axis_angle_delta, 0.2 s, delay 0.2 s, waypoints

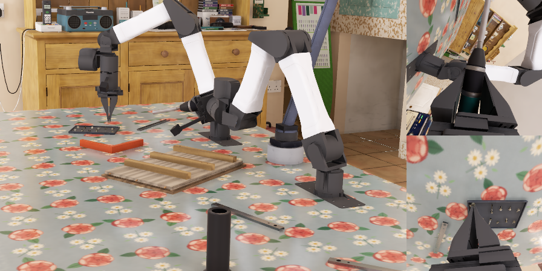R 375 -451 53, 2 -1 -100, 97 -25 2, 1. L 180 -218 127, -21 -98 3, 33 -4 94, 35. Camera 938 1542 473, -40 -89 -22, -92 40 2

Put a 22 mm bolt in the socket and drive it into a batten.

right position: -2.4 5.2 1.6; rotation: 0.00 -0.08 1.00 22.5; gripper: 0.0
left position: 0.0 0.0 0.0; rotation: -0.67 -0.12 -0.73 0.5; gripper: 2.5
